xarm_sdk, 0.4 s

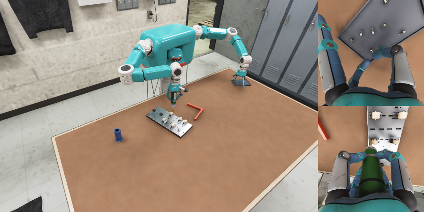R 400 -290 166, 0 -2 -100, -58 -81 2, 27, tips 0 -21 121, 22 0 122, 0 19 123, -19 0 122. L 460 449 26, 0 0 -100, 50 87 0, 10, tips 0 12 111, 95 0 110, 0 -12 111, -90 0 114. Base. Camera 1071 -954 895, -60 48 -65, 63 78 0
right.set_servo_cartesian([400.1, -289.6, 166.1, 178.9, -0.9, -35.4])
right.set_gripper_position(185)
right.move_thumb(0.0, -21.3, 121.5)
right.move_index(21.6, 0.0, 122.1)
right.move_middle(0.0, 19.5, 122.9)
right.move_ring(-19.3, 0.0, 121.9)
left.set_servo_cartesian([459.7, 449.4, 25.7, -179.9, 0.0, 150.0])
left.set_gripper_position(67)
left.move_thumb(0.0, 11.9, 110.6)
left.move_index(94.8, 0.0, 109.9)
left.move_middle(0.0, -11.5, 111.4)
left.move_ring(-90.0, 0.0, 113.8)
base.move(0.0, 0.0, 0.0)

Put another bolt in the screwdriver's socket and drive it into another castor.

right.set_servo_cartesian([399.7, -289.3, 159.3, 178.9, -0.9, -35.4])
right.set_gripper_position(86)
right.move_thumb(0.0, 9.5, 100.5)
right.move_index(-21.4, -2.0, 83.1)
right.move_middle(1.0, -23.5, 85.0)
right.move_ring(21.7, -3.0, 85.9)
left.set_servo_cartesian([459.5, 449.5, 25.8, -179.9, 0.0, 150.0])
left.set_gripper_position(66)
left.move_thumb(0.0, 11.9, 110.4)
left.move_index(96.2, 0.0, 108.5)
left.move_middle(0.0, -11.4, 111.1)
left.move_ring(-93.5, 0.0, 110.5)
